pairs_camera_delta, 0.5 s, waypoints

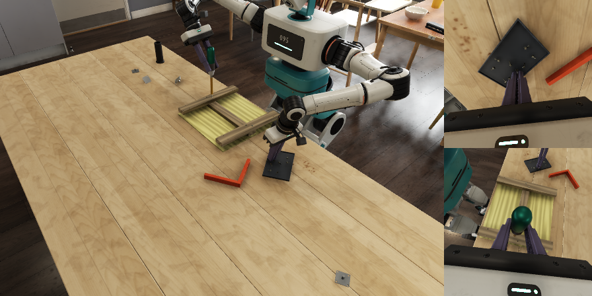R -42 -340 1386, 42 89 18, -73 45 -52, 32. L 185 31 1213, -14 59 79, -83 36 -42, 2. Base. Camera 839, -1 -76 -65

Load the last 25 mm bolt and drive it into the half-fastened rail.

R: position x=+1 y=+11 z=+10 rotation rx=+0.0 ry=+0.0 rz=+0.1 grip=-32 | L: position x=-21 y=-31 z=+14 rotation rx=-2.0 ry=+24.8 rz=+20.5 grip=-2 | base forward=+0 left=+0 turn_left=+0.0
